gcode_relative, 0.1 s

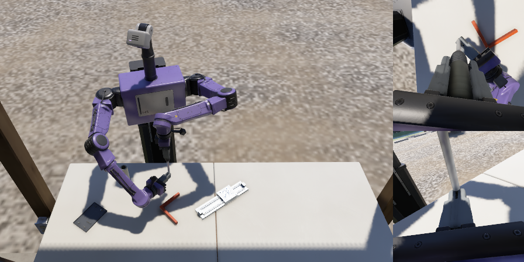R 417 -6 121, -65 74 -17, 75 66 0, 2. L 410 1 289, 0 0 -100, 96 -27 0, 29. Base. Camera 1498 -99 1486, -70 16 -70, 24 97 -2

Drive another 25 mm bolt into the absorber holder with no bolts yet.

T1 G91 G1 X0.0 Y0.0 Z0.0 A0.0 B0.0 C0.0 S0.0
T2 G91 G1 X0.0 Y0.0 Z0.0 A0.0 B0.0 C0.0 S0.3
